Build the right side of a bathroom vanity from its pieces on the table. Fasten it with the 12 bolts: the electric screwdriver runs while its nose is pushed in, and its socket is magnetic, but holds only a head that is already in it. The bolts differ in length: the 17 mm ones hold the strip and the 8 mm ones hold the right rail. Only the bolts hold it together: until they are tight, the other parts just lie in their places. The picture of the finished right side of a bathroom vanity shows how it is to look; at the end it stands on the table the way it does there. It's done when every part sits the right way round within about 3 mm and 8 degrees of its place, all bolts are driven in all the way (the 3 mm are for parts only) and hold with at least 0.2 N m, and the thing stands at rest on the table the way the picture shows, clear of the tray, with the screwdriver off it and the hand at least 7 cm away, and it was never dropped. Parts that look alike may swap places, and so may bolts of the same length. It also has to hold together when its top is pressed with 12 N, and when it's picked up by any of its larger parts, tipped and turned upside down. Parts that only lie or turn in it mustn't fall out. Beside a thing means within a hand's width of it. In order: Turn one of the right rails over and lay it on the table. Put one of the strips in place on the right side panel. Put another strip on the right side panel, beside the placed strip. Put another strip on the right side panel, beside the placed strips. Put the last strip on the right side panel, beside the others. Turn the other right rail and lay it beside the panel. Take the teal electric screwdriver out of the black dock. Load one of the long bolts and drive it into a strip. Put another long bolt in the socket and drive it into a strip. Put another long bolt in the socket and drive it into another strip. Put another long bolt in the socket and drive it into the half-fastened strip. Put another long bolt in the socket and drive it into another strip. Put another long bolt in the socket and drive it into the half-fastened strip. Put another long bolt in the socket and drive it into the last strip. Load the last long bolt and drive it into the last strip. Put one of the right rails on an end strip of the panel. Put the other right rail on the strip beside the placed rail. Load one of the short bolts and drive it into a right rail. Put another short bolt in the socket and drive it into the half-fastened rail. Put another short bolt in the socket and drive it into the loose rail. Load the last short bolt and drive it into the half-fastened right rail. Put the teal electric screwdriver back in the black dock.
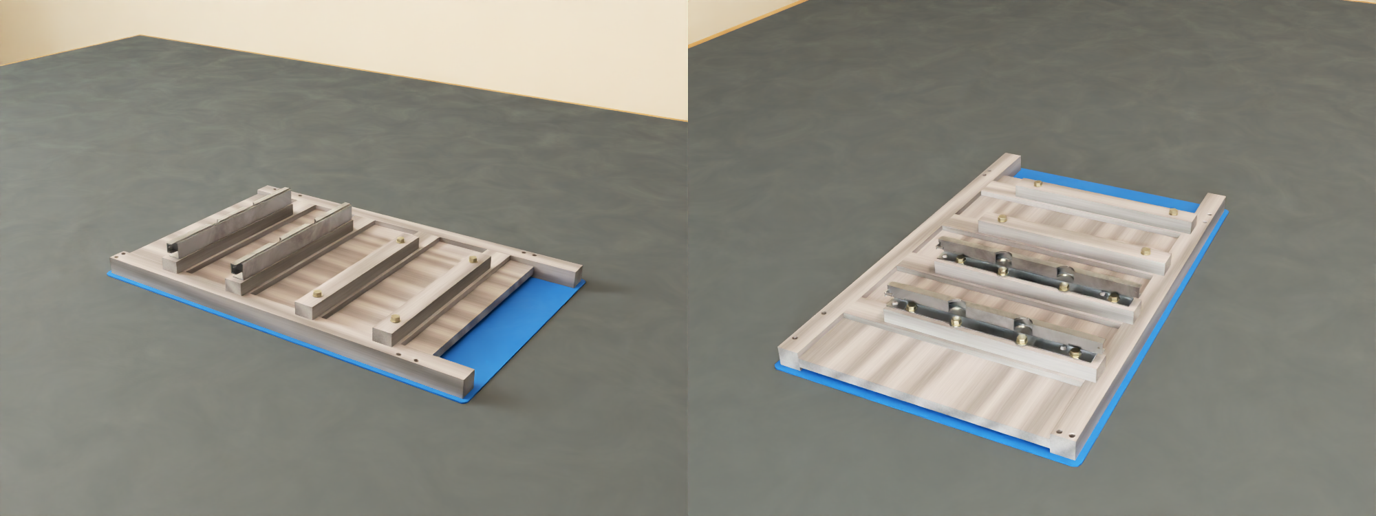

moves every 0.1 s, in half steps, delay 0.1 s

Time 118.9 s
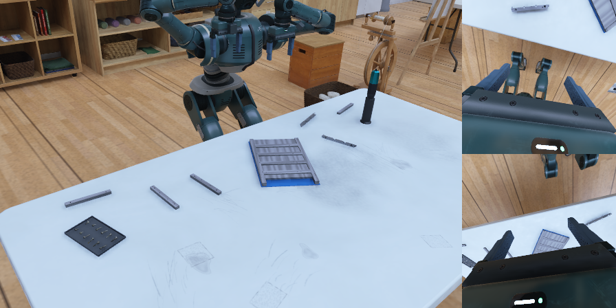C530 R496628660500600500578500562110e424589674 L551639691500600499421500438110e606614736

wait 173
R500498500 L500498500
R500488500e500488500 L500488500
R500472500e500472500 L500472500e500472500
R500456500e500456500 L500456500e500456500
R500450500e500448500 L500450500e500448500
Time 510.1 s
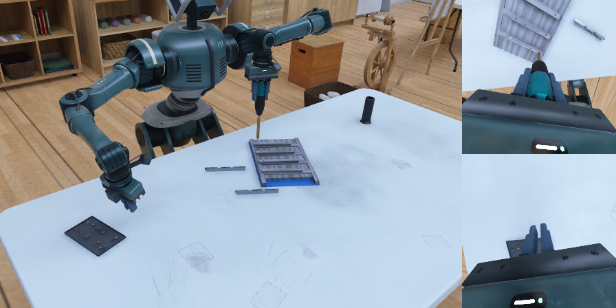C530 R430688488506595529583511445009e389633536 L527654611500600500405500470033e583595661

R419522423466512509500 L500500500
R425526431467512508500
R442536446475508506500
R463540466483506503500e495502503
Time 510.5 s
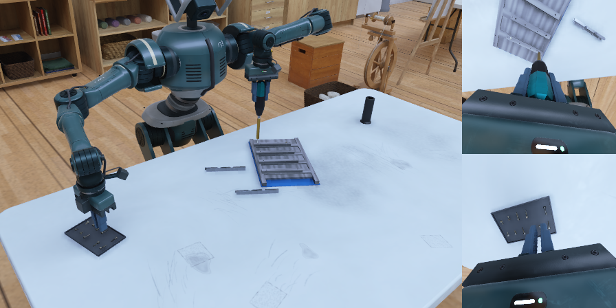C530 R414693472501600506577502437009e385632538 L527654611500600500405500470033e584595661

R481538481
R495530491
R501522497498500501500
R502510499
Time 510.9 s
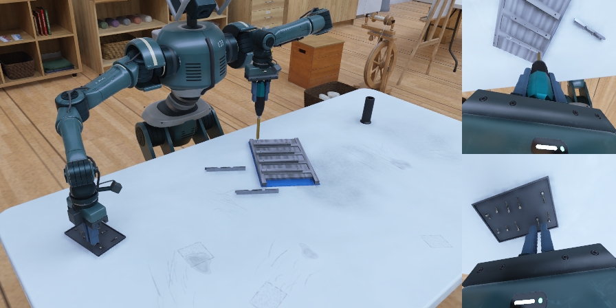C530 R410700468501600501576500435009e385633538 L527654611500600500405500470033e584595660

hold
R500500500
hold
hold
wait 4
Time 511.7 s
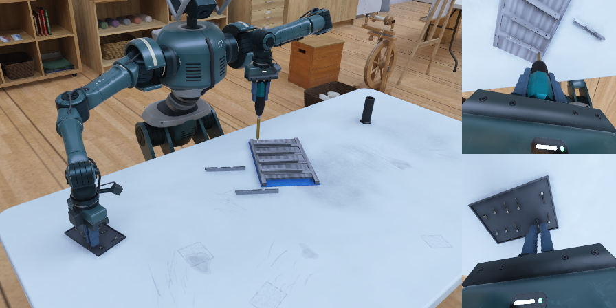C530 R410701468500600500576500435009e385634538 L527654611500600500405500470033e584595660

hold
hold
hold
hold
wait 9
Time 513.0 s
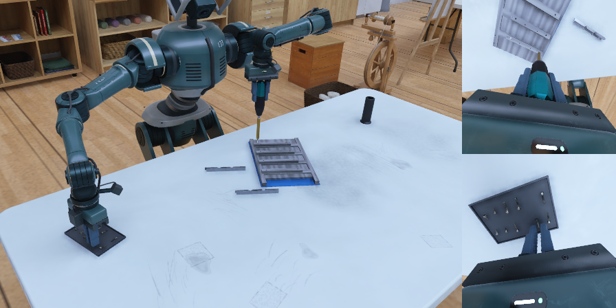C530 R410701468500600500576500435009e385634538 L527654611500600500405500470033e584595660

hold
hold
hold
hold
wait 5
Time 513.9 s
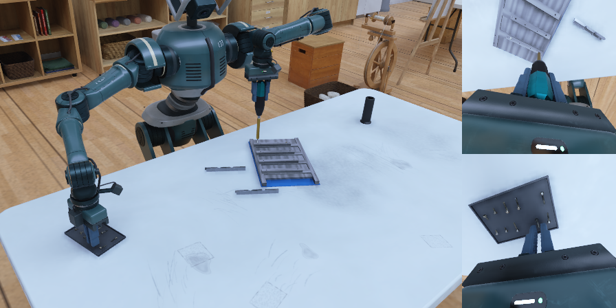C530 R410701468500600500576500435009e385634538 L527654611500600500405500470033e584595660

hold
hold
hold
hold
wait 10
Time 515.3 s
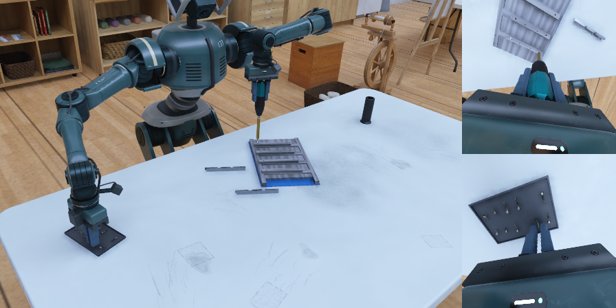C530 R410701468500600500576500435009e385634538 L527654611500600500405500470033e584595660

hold
hold
hold
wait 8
R500504500500498500500
